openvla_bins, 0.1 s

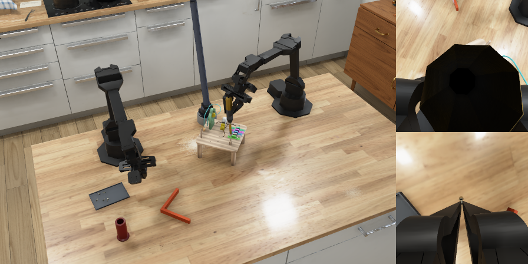R -227 190 1767, 20 66 73, 98 -18 -10, 2. L 135 -85 1825, -30 89 35, -66 -46 60, 28. Camera 1310, -1 -78 -63

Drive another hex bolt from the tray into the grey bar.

143 119 132 137 136 127 0 128 128 128 128 128 128 87
